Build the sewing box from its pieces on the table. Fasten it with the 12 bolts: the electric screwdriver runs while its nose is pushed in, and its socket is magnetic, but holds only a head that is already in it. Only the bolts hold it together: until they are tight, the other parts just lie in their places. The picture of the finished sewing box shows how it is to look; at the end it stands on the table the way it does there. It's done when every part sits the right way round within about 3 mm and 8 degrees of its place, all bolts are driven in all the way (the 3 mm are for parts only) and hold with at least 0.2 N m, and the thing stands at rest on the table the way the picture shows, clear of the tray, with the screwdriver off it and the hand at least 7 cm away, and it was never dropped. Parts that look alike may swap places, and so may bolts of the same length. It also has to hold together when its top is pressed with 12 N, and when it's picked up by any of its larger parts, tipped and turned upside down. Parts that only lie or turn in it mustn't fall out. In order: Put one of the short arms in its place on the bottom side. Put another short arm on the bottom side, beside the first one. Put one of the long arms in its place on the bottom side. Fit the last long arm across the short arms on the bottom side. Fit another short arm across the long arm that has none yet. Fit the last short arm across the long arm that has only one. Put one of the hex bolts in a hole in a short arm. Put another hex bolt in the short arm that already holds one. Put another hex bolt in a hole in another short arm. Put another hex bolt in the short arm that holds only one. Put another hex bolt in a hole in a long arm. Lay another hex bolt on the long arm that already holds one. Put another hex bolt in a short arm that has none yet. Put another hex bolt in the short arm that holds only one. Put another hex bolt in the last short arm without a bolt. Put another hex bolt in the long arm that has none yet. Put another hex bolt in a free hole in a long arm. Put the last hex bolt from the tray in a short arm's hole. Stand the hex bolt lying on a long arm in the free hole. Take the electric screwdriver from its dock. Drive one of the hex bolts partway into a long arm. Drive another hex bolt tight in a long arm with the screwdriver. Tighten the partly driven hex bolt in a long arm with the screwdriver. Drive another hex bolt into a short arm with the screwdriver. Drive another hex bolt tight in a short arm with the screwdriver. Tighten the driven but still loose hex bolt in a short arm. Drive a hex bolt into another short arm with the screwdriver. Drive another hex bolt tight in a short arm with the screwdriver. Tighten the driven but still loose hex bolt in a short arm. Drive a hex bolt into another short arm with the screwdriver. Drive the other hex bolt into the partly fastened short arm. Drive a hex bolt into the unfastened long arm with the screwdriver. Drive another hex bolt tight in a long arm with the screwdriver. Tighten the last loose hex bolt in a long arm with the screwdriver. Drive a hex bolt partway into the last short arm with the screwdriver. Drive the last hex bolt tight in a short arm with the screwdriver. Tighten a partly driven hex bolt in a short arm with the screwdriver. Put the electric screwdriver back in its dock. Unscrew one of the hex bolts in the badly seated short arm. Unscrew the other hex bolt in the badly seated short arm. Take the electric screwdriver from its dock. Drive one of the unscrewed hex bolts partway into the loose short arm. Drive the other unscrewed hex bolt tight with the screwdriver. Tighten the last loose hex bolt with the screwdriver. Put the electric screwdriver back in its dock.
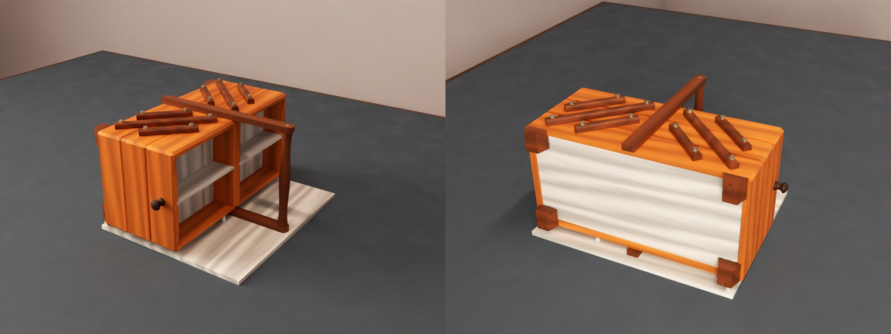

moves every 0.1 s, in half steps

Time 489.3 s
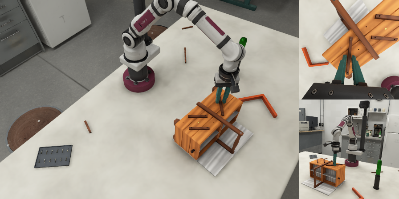C551 R562690397500600499400500504016

R503482500500500500514
R501474512500502500500
R500468524502504499500
R500466544502506499500
